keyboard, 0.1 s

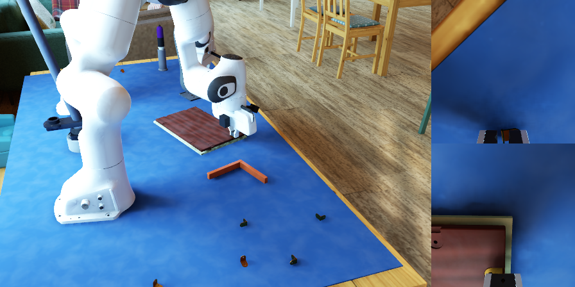R 52 725 1376, 2 100 4, 60 2 -80, 0. L -60 737 2060, 0 100 0, -38 0 -93, 10. Camera 758, -1 49 87, 100 2 0

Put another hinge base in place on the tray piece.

R> x1 L> a2 w1
